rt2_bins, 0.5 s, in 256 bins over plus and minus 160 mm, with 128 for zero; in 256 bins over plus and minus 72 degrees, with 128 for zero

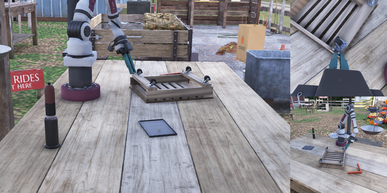R 222 169 81, 37 -33 -87, -67 -74 0, 6. Camera 271 -1607 475, 1 96 -28, 100 0 2

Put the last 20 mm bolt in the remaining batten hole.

0 128 128 128 128 128 128 188
